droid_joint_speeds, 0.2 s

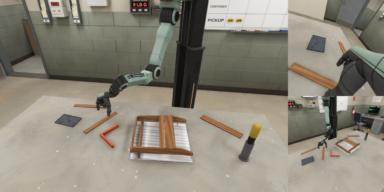R joints -34 25 81 -37 -95 92, 653 241 74, 19 14 -97, 49 -87 -3, 58, tips 20 5 149, 20 112 150, 8 52 90, -14 49 80. Torso joints 633. Base. Camera 716 1216 768, -29 -80 -53, -94 34 -1

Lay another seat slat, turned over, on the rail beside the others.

[0.05, 0.52, -0.89, 0.09, 0.14, 0.02, 0.60, 0.000, 0.026, -0.025, 0.000, -0.034, -0.002, 0.000, 0.000, 0.000, 0.000, 0.000, 0.000, 0.000, 0.000, 0.000, 0.00]
